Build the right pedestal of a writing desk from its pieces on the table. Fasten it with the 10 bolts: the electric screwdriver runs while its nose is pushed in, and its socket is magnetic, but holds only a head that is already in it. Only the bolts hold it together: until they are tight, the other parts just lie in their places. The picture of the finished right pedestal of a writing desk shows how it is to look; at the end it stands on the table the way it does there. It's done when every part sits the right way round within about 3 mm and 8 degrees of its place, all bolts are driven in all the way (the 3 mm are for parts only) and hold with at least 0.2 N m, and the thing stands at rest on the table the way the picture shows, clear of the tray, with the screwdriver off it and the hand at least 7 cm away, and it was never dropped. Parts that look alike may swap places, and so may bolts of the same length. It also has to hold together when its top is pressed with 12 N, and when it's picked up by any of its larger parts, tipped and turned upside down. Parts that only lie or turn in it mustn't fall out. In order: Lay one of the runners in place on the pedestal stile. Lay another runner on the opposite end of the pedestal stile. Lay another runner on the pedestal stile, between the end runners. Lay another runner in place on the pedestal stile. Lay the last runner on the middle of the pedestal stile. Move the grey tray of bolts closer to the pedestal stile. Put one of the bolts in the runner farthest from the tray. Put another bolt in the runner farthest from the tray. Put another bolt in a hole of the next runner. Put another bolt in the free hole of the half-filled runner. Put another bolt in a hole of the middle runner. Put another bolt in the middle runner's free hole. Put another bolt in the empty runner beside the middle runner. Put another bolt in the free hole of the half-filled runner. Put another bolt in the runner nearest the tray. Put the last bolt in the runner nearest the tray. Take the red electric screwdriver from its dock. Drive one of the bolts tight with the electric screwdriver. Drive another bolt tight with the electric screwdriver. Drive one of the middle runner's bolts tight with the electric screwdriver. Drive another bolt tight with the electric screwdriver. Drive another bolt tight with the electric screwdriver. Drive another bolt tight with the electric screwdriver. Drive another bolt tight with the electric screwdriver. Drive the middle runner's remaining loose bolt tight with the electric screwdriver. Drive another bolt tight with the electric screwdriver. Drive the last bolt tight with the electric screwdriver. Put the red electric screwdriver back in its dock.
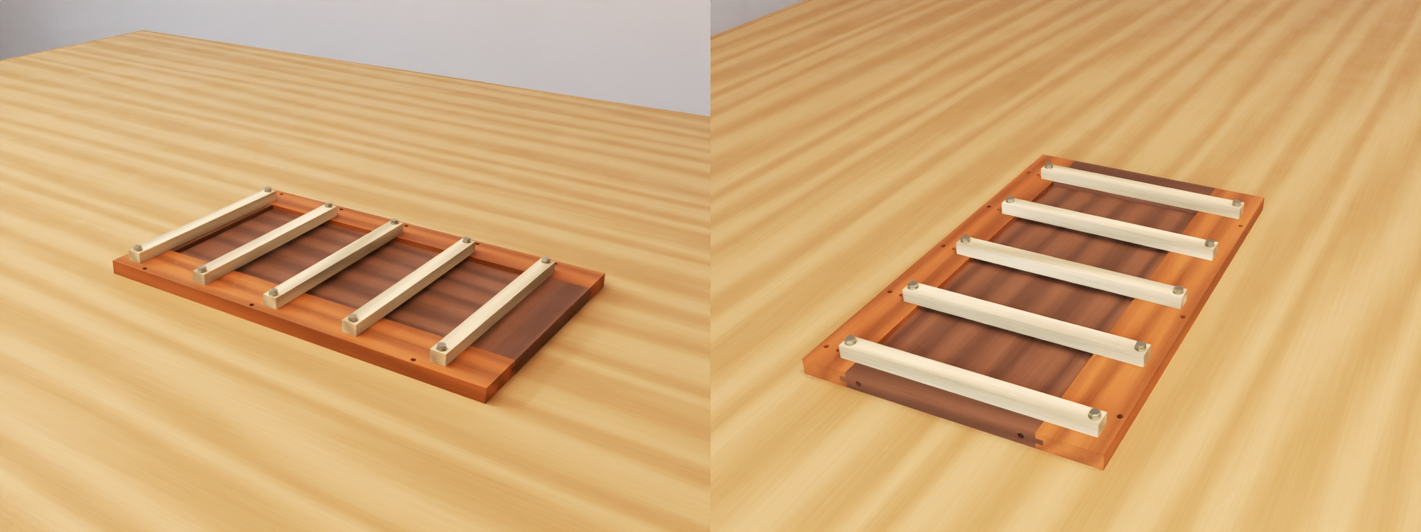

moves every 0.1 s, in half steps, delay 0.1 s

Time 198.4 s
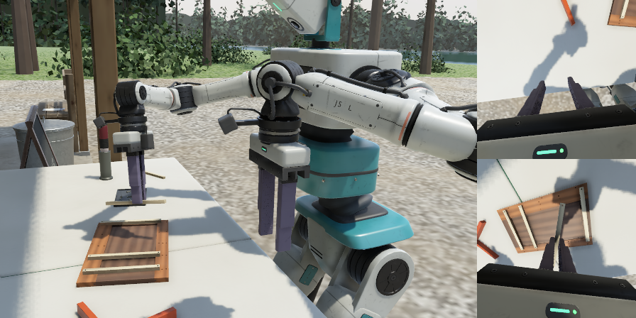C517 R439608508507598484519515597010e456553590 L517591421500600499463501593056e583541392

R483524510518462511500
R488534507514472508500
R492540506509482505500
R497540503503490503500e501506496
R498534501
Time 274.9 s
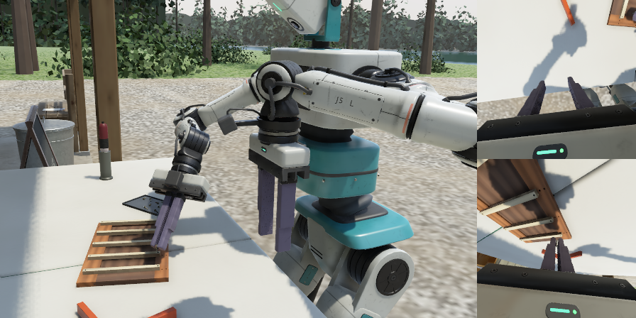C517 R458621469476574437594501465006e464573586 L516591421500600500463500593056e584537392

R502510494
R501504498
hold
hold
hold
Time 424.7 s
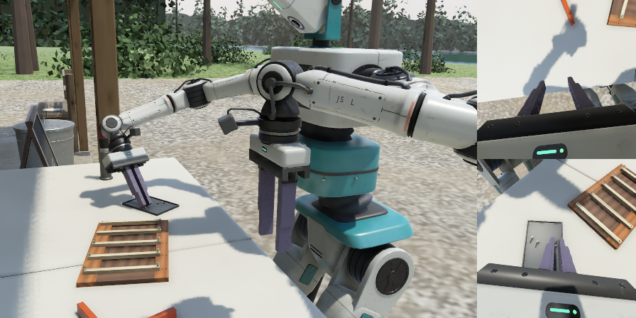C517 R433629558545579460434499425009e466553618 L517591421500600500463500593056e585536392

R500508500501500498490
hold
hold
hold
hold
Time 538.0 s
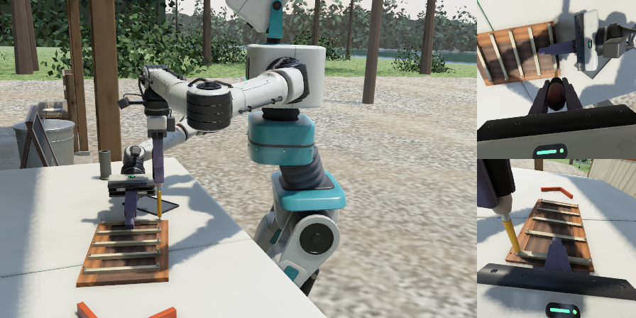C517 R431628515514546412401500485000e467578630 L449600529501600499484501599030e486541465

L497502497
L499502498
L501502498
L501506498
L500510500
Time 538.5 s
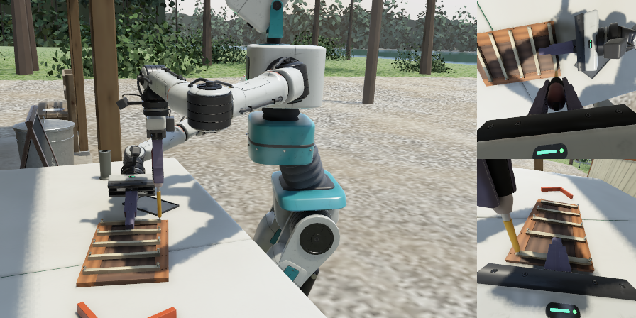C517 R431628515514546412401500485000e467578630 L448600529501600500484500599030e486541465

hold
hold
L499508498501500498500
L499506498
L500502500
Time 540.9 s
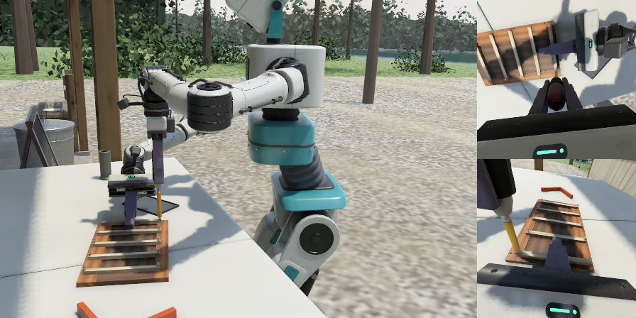C517 R431628515514546412401500485000e467578630 L449600529501600500484500599030e486541465

hold
L499500498
L499502498
L498504499
L500506500
L501508498
L501510498
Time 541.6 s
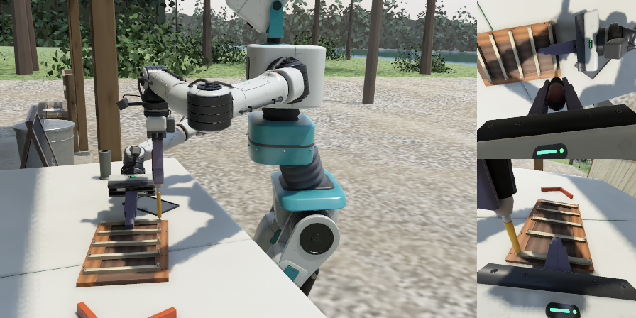C517 R431628515514546412401500485000e467578630 L448600529501600500484500599030e486541465

hold
L501510498
hold
hold
hold
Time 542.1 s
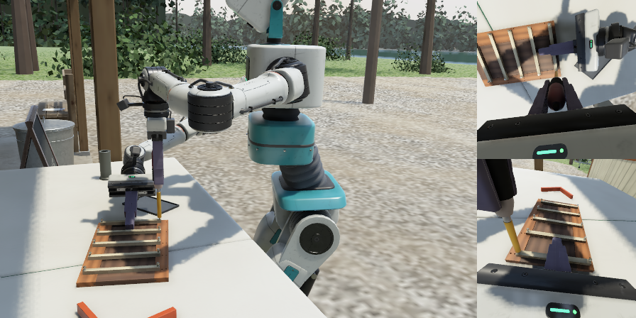C517 R431628515514546412401500485000e467578630 L448601529501600500484500599030e486542465

L501510498
hold
L500510500
hold
hold
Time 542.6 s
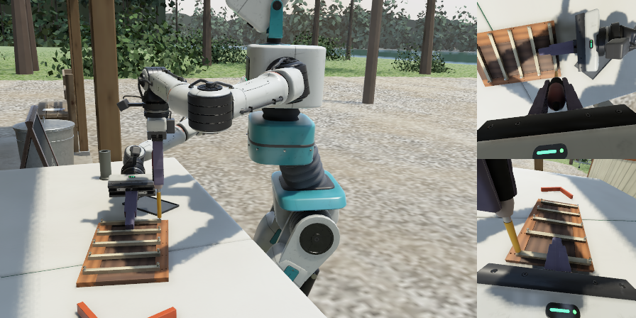C517 R431628515513546412401500485000e467578630 L448601529501600500484500599030e486542465

L500510500
hold
hold
L499510502
hold
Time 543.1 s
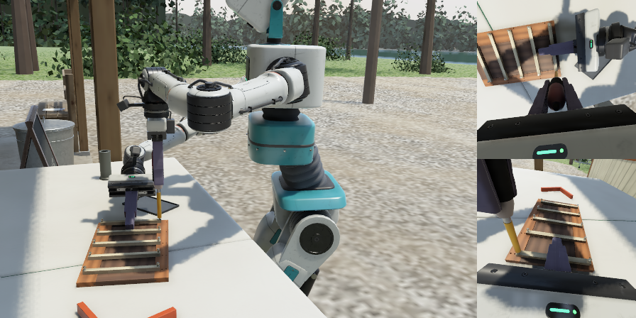C517 R431628515514546412401500485000e467578630 L448601529501600499484501599030e486542465

hold
hold
L501510498
hold
hold
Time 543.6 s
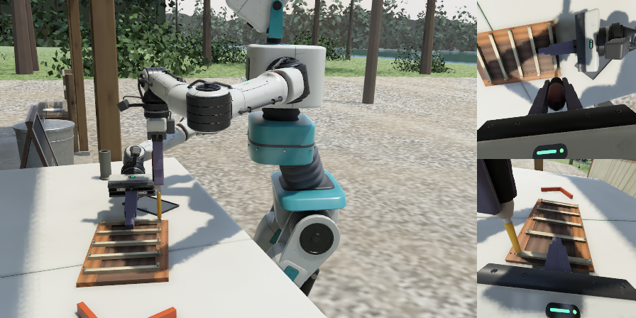C517 R431628515514546412401500485000e467578630 L448601529501600499484501599030e486542465

hold
hold
L500510500
hold
L498512499
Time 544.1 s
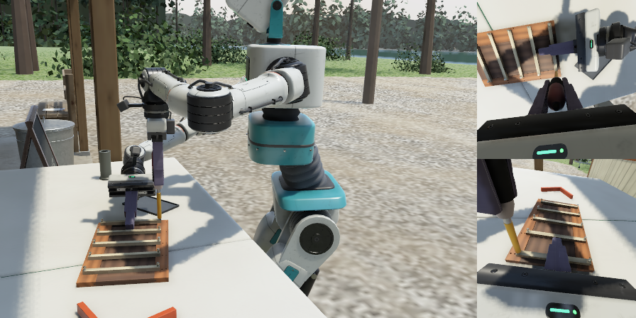C517 R431628515514546412401500485000e467578630 L448601529501600499484501599030e486542465

hold
hold
L501510498
hold
hold
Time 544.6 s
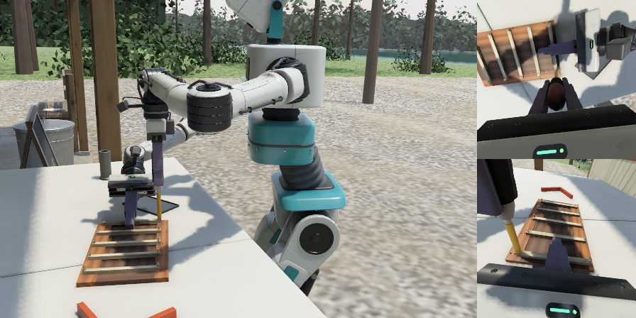C517 R431628515514546412401500485000e467578630 L448602529501600499484501599030e486542465

hold
hold
L500512500
hold
hold
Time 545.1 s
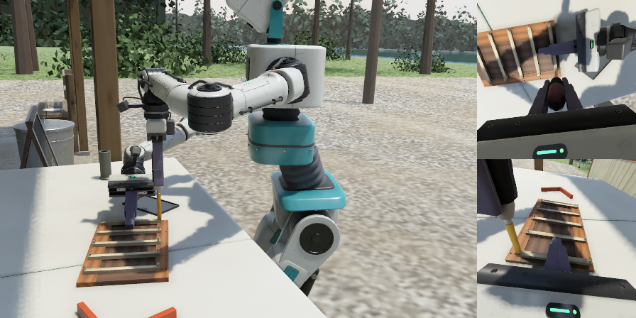C517 R431628515514546412401500485000e467578630 L448602529501600500484501599030e486542465

hold
hold
hold
hold
hold
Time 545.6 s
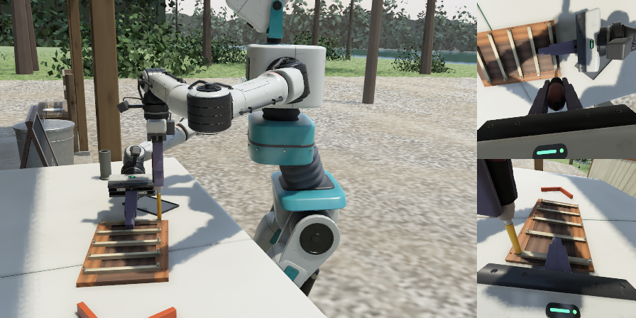C517 R431628515514546412401500485000e467578630 L448602529501600499484501599030e486542465

hold
L500512500
hold
hold
hold
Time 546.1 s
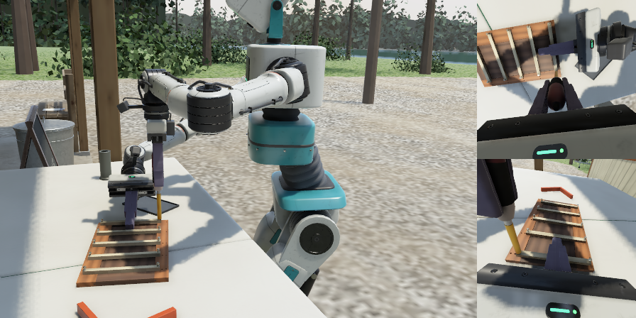C517 R431628515514546412401500485000e467578630 L448602529501600499484501599030e486542465

hold
L498512499
hold
hold
hold
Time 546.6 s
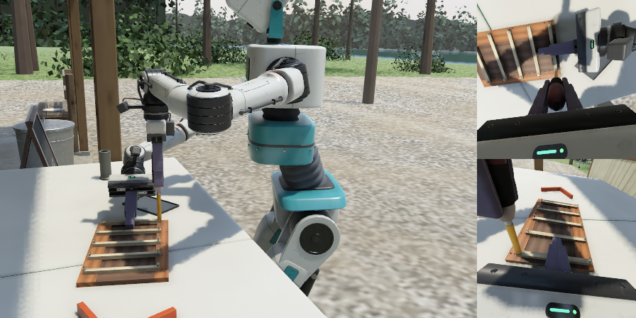C517 R431628515514546412401500485000e467578630 L448602529501600499484501599030e486542465

hold
L501510498
hold
hold
hold
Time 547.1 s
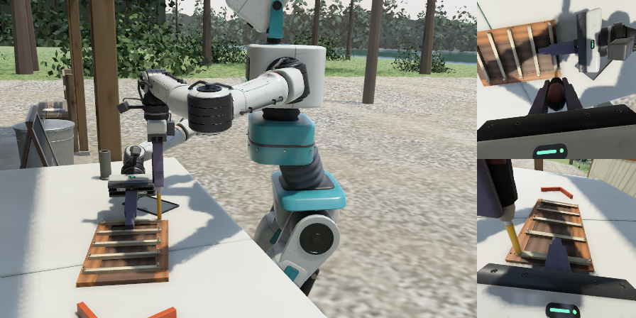C517 R431628515514546412401500485000e467578630 L448602529501600500483501599030e486542465

hold
hold
R500534508
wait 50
L500508500
L500502500
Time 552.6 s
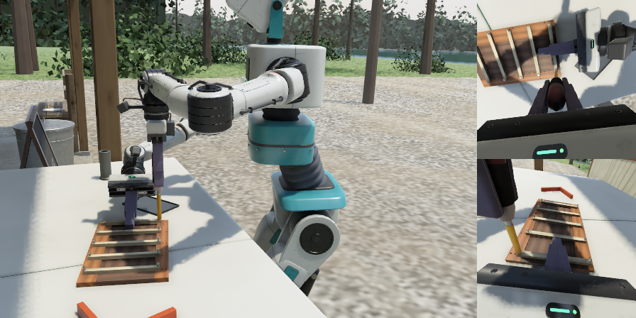C517 R431628515514546412401500485000e467578630 L448602529501600500484501599030e486542465

L500498500
L500494500
L500486500
L502480494
L501482484
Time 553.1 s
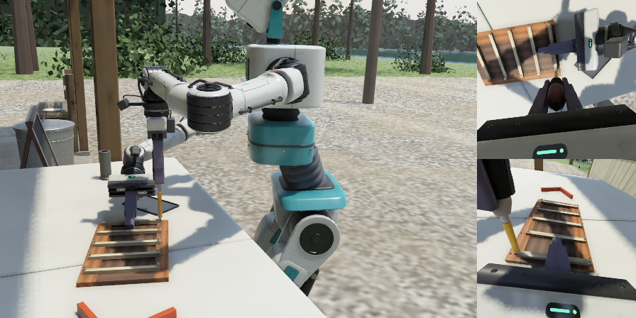C517 R431628515514546412401500485000e467578630 L449600529502600500484500599030e486542465

L501488467
L505492452
L508496444
L505502445
L504506457
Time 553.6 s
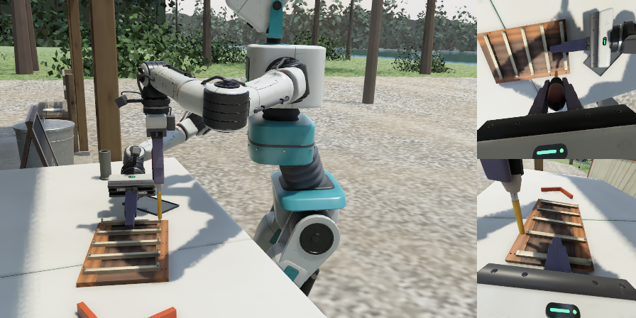C517 R431628515514546412401500485000e467578630 L451597518501600500484500599030e494540459

L501508473
L497510487
L497510495
L499508498
L499506498
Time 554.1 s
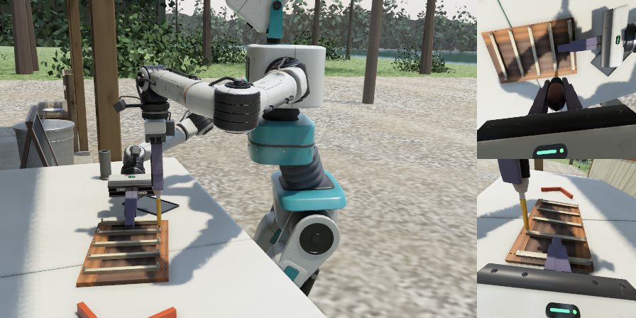C517 R431628515514546412401500485000e467578630 L451599513502600500484500599030e499540457

hold
L498504499
hold
hold
hold
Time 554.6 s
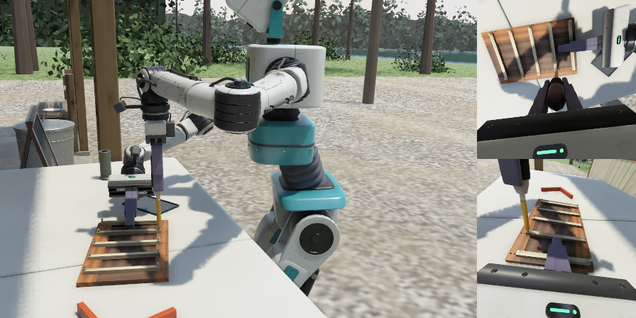C517 R431628515514546412401500485000e467578630 L451600513501600500484500599030e499540457

L499504498
hold
hold
hold
hold
hold
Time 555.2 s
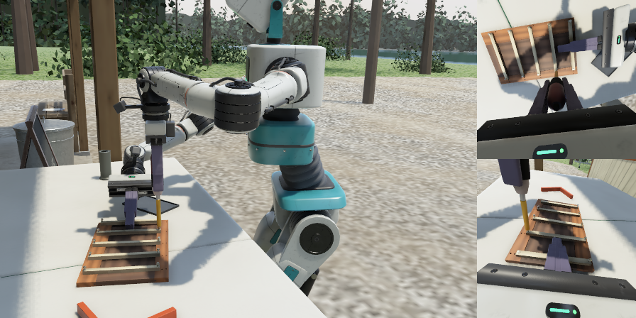C517 R431628515514546412401500485000e467578630 L451600513501600500484500599030e500540457

hold
hold
hold
hold
hold
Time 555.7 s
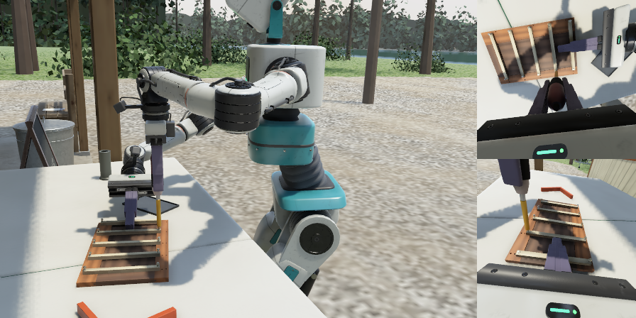C517 R431628515514546412401500485000e467578630 L451600513501600500484500599030e500540457

hold
hold
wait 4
L499504496
hold
hold
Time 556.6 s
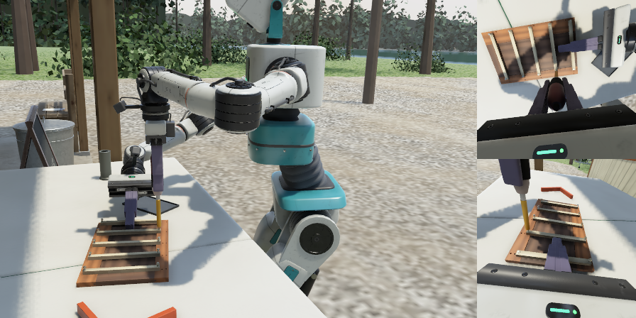C517 R431628515514546412401500485000e467578630 L451600513501600500484500599030e500540456

L499502502
L499502504
L497502503
hold
L496504499
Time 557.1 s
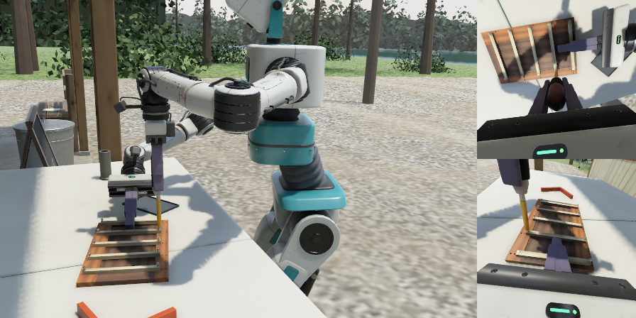C517 R431628515514546412401500485000e467578630 L451600513501600500484500599030e499540457

L495504496
L497504497
L499504498
L501506498
L501510498
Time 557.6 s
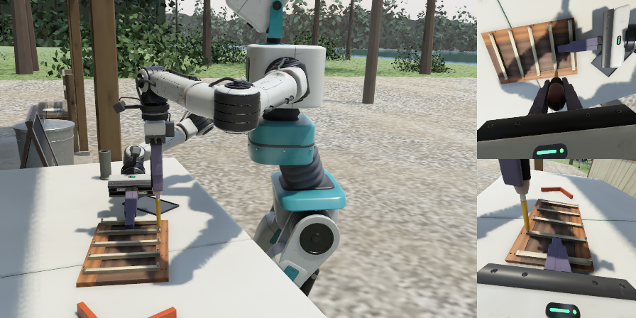C517 R431628515514546412401500485000e467578630 L451600513501600500484500599030e499540457

L499512498
hold
hold
hold
L499504498
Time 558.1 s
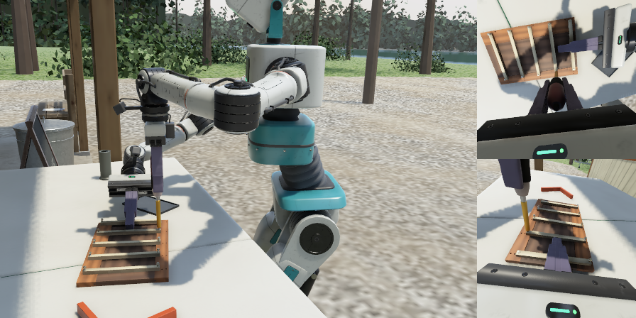C517 R431628515514546412401500485000e467578630 L451600513501600500484500599030e499540457

L498500499
L498498499
hold
hold
hold
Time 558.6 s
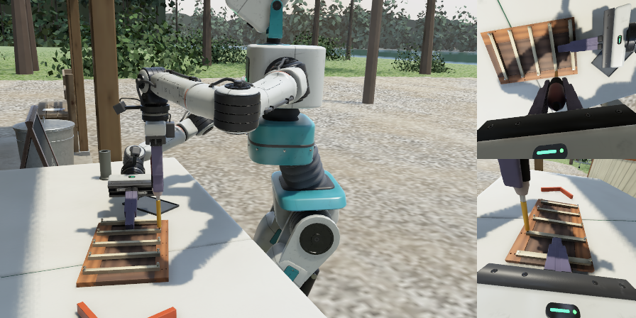C517 R431628515514546412401500485000e467578630 L451600513502600500484500599030e499540457

hold
hold
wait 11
L499502498
L499506498
L498506499
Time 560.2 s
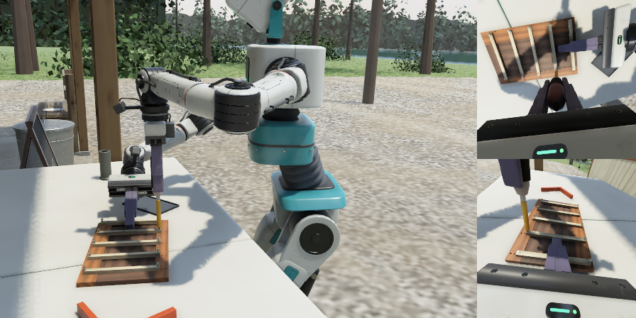C517 R431628515514546412401500485000e467578630 L451600513501600500484500599030e499540457

L498508499
L498510499
Le500496500
L500510500
hold
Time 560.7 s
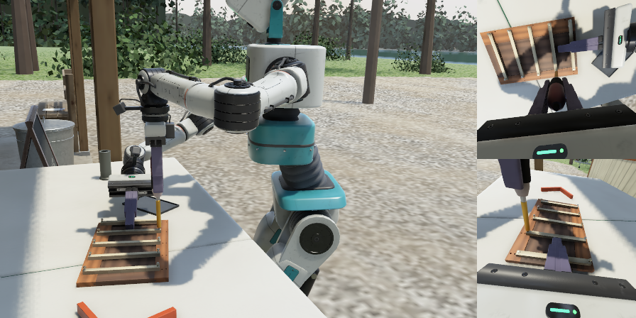C517 R431628515514546412401500485000e467578630 L451601513501600500484500599030e499540457

hold
L498508499
hold
L498510499
hold
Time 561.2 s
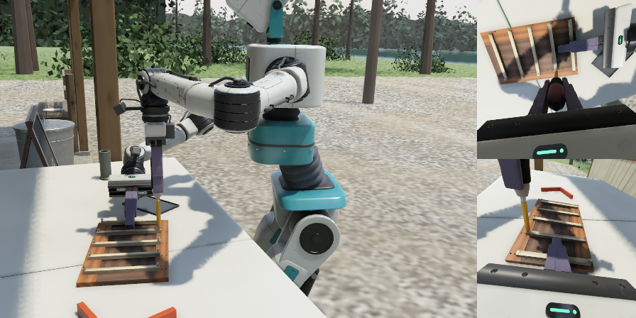C517 R431628515514546412401500485000e467578630 L451601513501600500484501599030e499540457

hold
hold
hold
L499510498
hold
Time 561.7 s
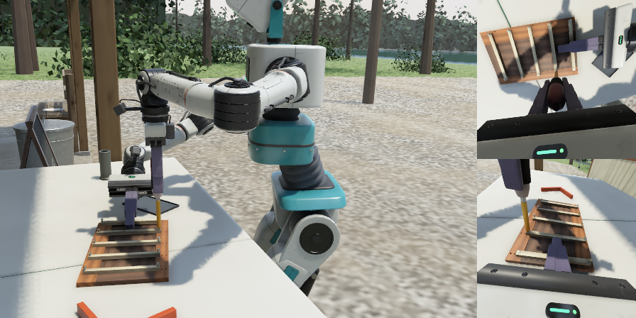C517 R431628515514546412401500485000e467578630 L451601513501600500484501599030e499540457

hold
L499510498
hold
hold
hold
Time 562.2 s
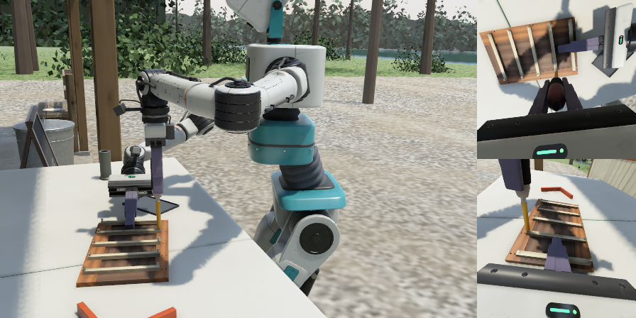C517 R431628515513546412401500485000e467578630 L451601513501600500484500599030e500540457

hold
hold
L500510500
hold
L498510499
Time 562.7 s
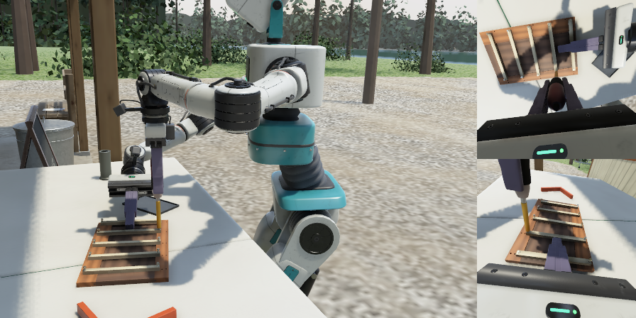C517 R431628515514546412401500485000e467578630 L451601513501600500484500599030e500540457

L499510498
hold
hold
L498510499
hold
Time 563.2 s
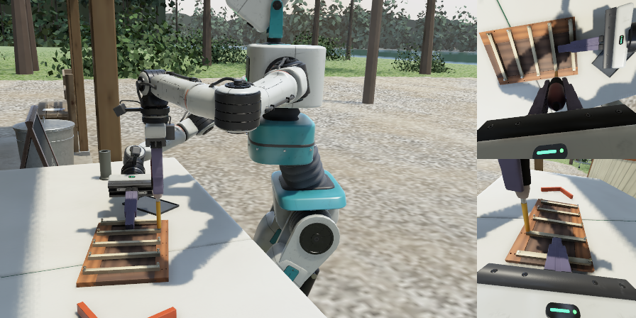C517 R431628515514546412401500485000e467578630 L451602513501600500484500599030e500540457

hold
hold
L499510498
hold
hold
